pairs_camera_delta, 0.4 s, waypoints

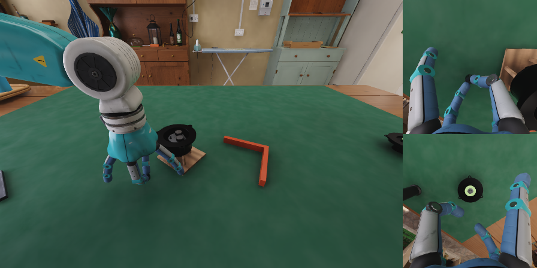R 606 -103 315, 0 82 57, 100 -3 4, 30, tips 0 -22 112, 92 0 112, 0 21 111, -95 0 110. L -122 87 311, 0 82 57, -13 -57 81, 5, tips 0 10 122, 76 0 122, 0 -9 121, -76 0 122. Base. Head -3 35. Camera 287, 0 -82 -58

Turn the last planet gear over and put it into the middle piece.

R: position x=+0 y=+0 z=+0 grip=-1 thumb thumb_x=+0 thumb_y=+0 thumb_z=+0 index index_x=+3 index_y=+0 index_z=-3 middle middle_x=+0 middle_y=+0 middle_z=+0 ring ring_x=-2 ring_y=+0 ring_z=-2 | L: position x=+16 y=-75 z=-22 rotation rx=+0.8 ry=+0.7 rz=-0.1 grip=-5 thumb thumb_x=+0 thumb_y=-9 thumb_z=-5 index index_x=+0 index_y=+0 index_z=+0 middle middle_x=+0 middle_y=+15 middle_z=-9 ring ring_x=-1 ring_y=+0 ring_z=+0 | base forward=+0 left=+0 turn_left=+0.0 | head pan=+0.1 tilt=+0.0
